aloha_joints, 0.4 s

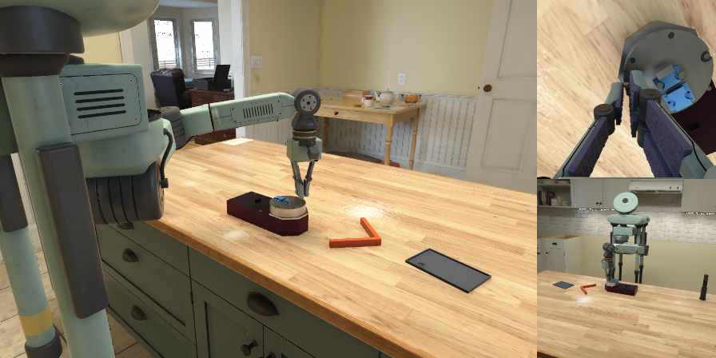R joints -54 92 82 92 87 98 85, 765 80 863, 0 0 -100, -84 54 0, 6. Torso joints 621. Base. Camera 0 -513 1222, 69 65 -32, 69 -73 -1
[-0.948, 1.609, 1.433, 1.607, 1.526, 1.712, 1.480, 0.05, 0.621, 0.000, 0.000, 0.000]

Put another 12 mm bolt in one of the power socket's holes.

[-0.948, 1.603, 1.440, 1.611, 1.531, 1.705, 1.475, 0.00, 0.621, 0.000, 0.000, 0.000]
